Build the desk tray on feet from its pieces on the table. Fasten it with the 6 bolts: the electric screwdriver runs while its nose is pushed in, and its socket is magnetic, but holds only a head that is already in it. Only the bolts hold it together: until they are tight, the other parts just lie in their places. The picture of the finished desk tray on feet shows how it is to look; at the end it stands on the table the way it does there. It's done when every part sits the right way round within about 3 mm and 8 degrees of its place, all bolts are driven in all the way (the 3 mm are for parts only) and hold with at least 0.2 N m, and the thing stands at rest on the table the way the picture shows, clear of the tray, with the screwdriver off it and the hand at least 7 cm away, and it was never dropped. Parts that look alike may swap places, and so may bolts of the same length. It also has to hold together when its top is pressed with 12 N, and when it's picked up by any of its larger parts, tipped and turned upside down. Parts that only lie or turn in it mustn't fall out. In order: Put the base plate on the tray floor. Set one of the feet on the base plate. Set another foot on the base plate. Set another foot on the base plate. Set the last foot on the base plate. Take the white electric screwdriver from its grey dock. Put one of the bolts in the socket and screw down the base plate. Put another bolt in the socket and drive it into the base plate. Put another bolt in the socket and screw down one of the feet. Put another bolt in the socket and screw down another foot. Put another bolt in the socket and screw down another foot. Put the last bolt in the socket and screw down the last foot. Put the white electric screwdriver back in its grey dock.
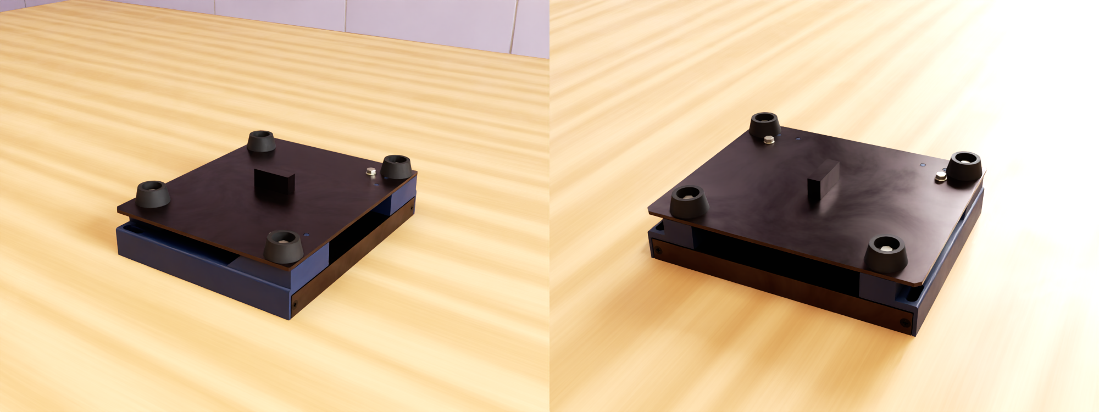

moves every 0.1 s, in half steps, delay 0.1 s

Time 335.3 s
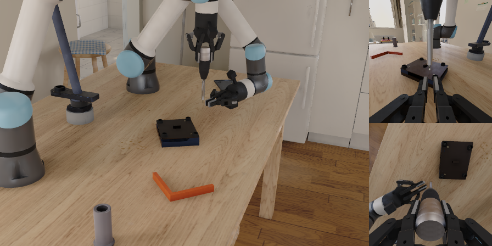C523 R519600626500600501403501477037 L527643634423510438437496577010

R459500486499446502500 L518498592540498506500
R457506486497440500500 L514502597547496507500
R457506489498438499500 L512502598550494507500
R457506489500436500500 L514502603553492506500
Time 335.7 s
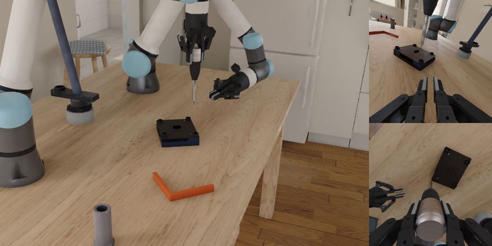C523 R510600623500600500419500441037 L531643654423524441436471571010

R457506489500438500500 L514500600554488505500
R455508487500436500500 L514498600557484505500
R457508486497436500500 L512498598558482503500
R457508486497436500500 L512500601560478505500
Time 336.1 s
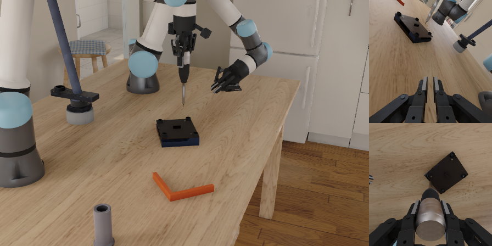C523 R500603620501600501456501410037 L534643676428543446432444547010

R457506489500438500500 L512502601558474503500
R457506489500438500500 L514504603560472502500
R458508487499440502500 L512502601561468503500
R461512487499444502500 L511500603561464503500
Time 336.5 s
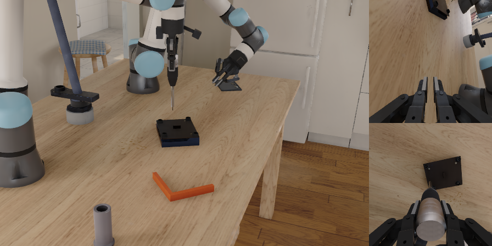C523 R491605618501600500503500400037 L537643698436563456429430504010

R468514491500454500500 L511502603562460502500
R477516493500466500500 L511506603561458500500
R486518495499480502500 L512512598559456499500
R493516499 L512520596559454499500
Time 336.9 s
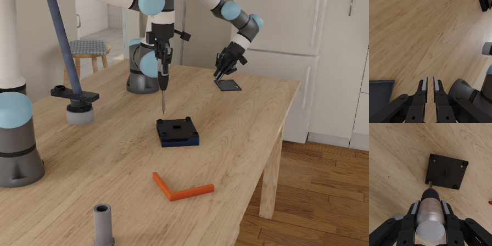C523 R484608615501600500538500408037 L540644721446579470437439452010

R499508502500498500500 L514526597558452498500
R502502501 L515532598556450496500
L513532591553452494500
L510530580546456493500
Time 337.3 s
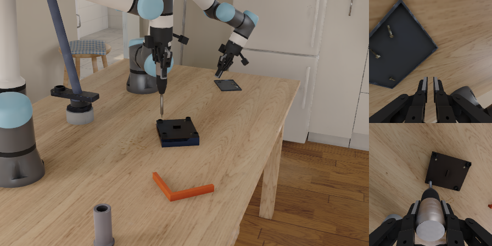C523 R483611615500600500542499409037 L542649742455588487462468413010

L507524562535466493500
L507516541524478494500
L506508521514488496500
L502504507507496498500
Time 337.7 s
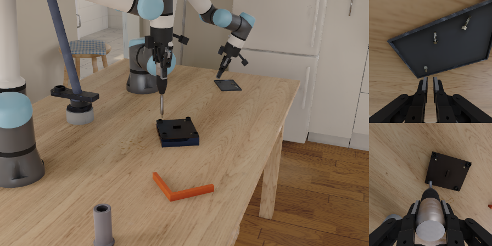C523 R483611615500600500542499409037 L544654756461592500487494401010

hold
hold
hold
L500500500
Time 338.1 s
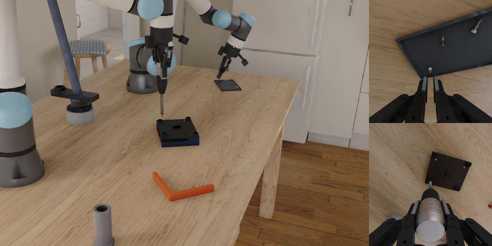C523 R483611615500600499542499409037 L544655757462592502489497401010

hold
hold
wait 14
L500502500
L497506503
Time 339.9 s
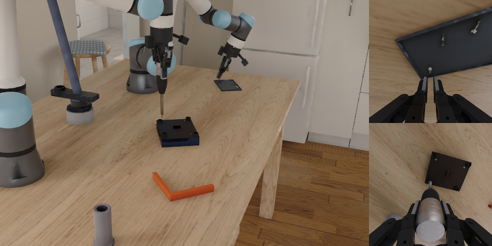C523 R483611615500600499542499409037 L544655757462592502489497401010

L496508505
L497508503
L499510502
L499512502
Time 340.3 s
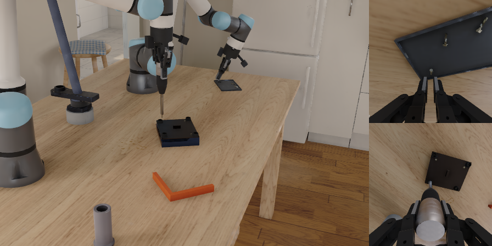C523 R483611615500600499542499409037 L544657757462592502489497401010

L499512502
L500510500
L498510499
L498510499
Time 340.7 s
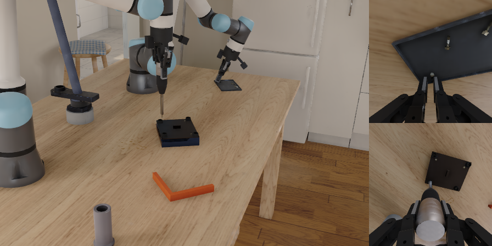C523 R483611615500600499542499409037 L544659758462592502489497401010

L500500500
hold
hold
hold
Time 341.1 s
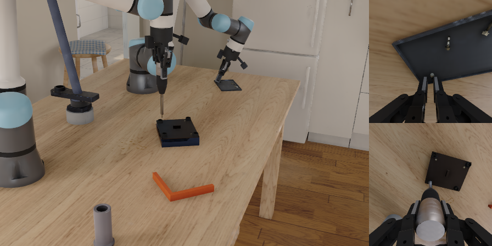C523 R483611615500600499542499409037 L544659758462592502489497401010

hold
hold
L498500499500500500490
hold
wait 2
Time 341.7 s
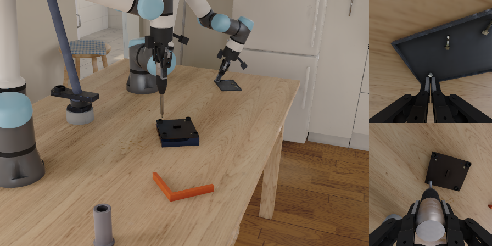C523 R483611615500600499542499409037 L544659758462592502489497401002

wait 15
R497502500
R491508498
R490512496
R494512498
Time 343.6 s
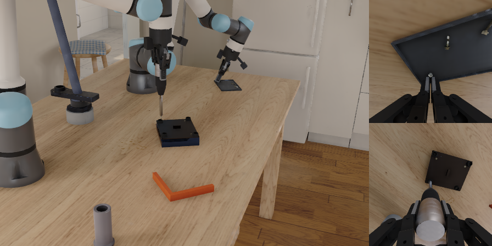C523 R482612615500600500542499409037 L544659758462592502489497401002

R498506499
hold
R500498500
hold
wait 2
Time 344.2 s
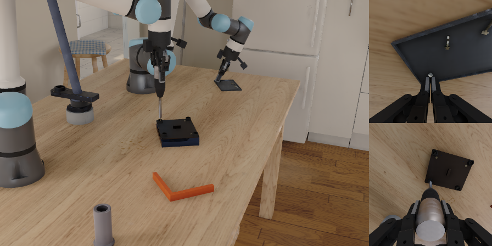C523 R481614615500600499542499409037 L544659758462592502489497401002

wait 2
R500500500
R500502500
R500502500
R500502500
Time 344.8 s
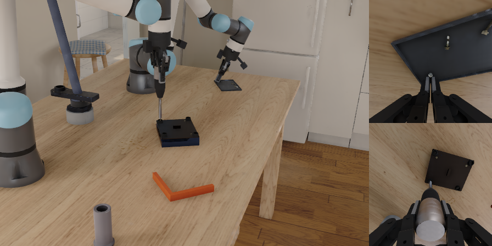C523 R481614615500600499542499409037 L544659758462592502489497401002

hold
R500502500
hold
R500500500
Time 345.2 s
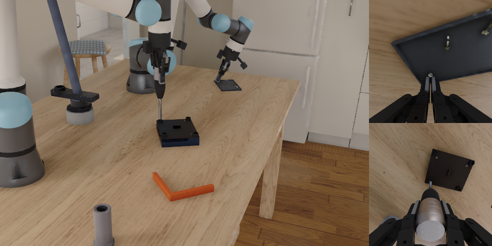C523 R481615615500600499542499409037 L544659758462592502489497401002

R500500500
hold
hold
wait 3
R500504500
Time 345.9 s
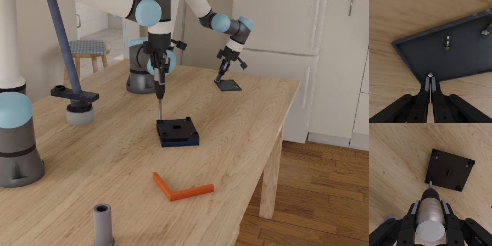C523 R481616615500600499542499409037 L544659758462592502489497401002

R500510500
R500512500
R500512500
R500512500
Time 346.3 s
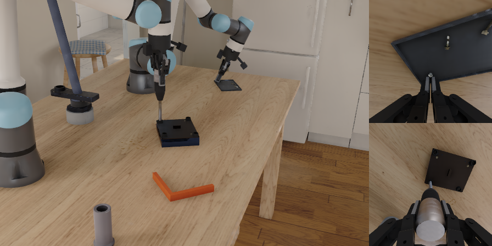C523 R481617615500600500542499409037 L544659758462592502489497401002

R500510500
hold
hold
hold
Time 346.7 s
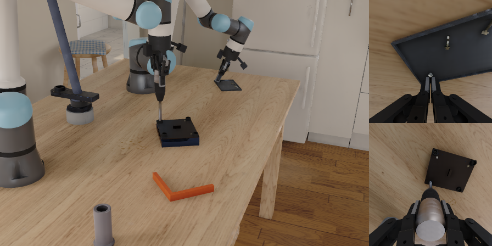C523 R481618615500600499542499409037 L544659758462592502489497401002

hold
R500510500
R500512500
hold
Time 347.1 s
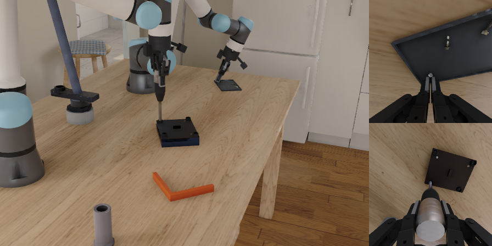C523 R481618615500600499542499409037 L544659758462592502489497401002

R498514499
hold
hold
hold
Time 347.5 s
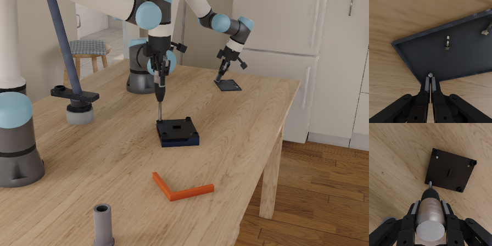C523 R481618615500600500542500409037 L544659758462592502489497401002

hold
hold
hold
R500514500
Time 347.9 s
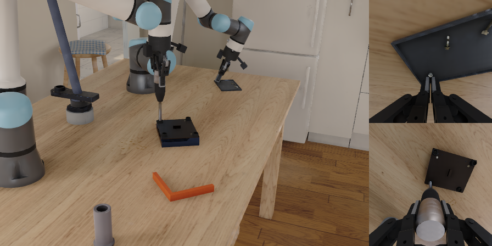C523 R481618615500600500542500409037 L544659758462592502489497401002

hold
hold
hold
hold
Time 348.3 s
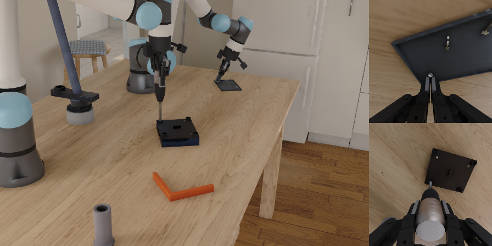C523 R481618615500600499542499409037 L544659758462592502489497401002

hold
hold
R498514499
hold
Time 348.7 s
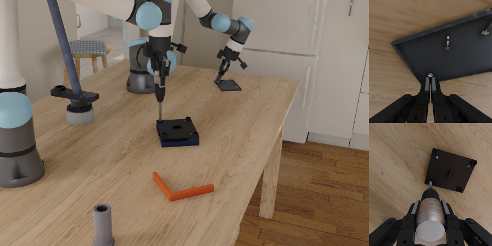C523 R481618615500600499542499409037 L544659758462592502489497401002

hold
hold
hold
L500496500
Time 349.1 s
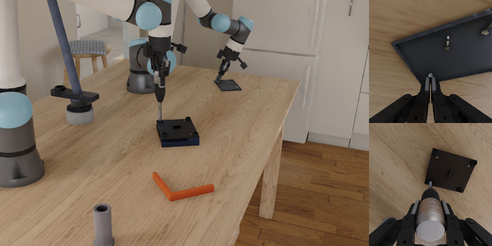C523 R481618615500600499542500409037 L544659758462592502489497401002

R500514500 L498488499
L498476490498504499500
R498514499 L498466477496508499500
L493456459492514501500
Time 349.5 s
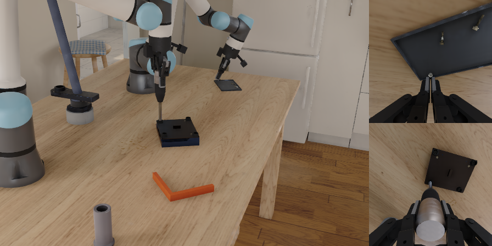C523 R482618615500600499542500409037 L543655756462593502487497401002

L487450438486520501500
L482454423483526501500
L479464412479534500500
R498514499 L477476408474538499500
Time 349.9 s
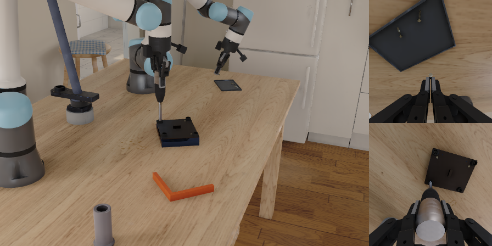C523 R481619615500600499542500409037 L540645742463593499469487406002

L475486404472542499500
L474494403470546501500
R500514500 L472498401469546499500
L471500403469546499500
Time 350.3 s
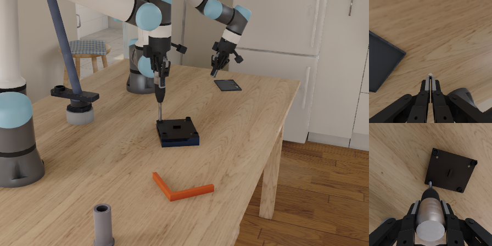C523 R481619615500600500542500409037 L535643721461592493440469426002

L472498404469546499500
R498514499 L472498404467546501500
L469498401467546501500
L471498403467544501500
